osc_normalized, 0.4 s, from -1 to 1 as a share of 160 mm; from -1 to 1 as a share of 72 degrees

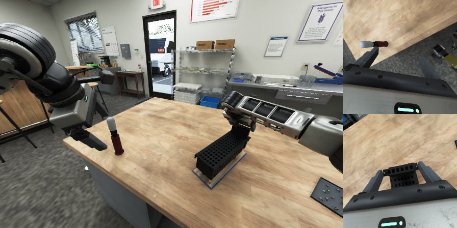R 675 -195 174, 52 -46 -72, -63 -77 3, 93. L 347 280 290, 42 0 -91, -78 -51 -36, 108. Base. Camera 129 22 474, 87 22 -45, 24 -97 0

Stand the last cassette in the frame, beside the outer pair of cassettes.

[-0.012, -0.008, -0.094, 0.012, -0.009, -0.001, -0.45, 0.000, 0.000, 0.000, 0.000, 0.000, 0.000, -0.96, 0.000, 0.000, 0.000]
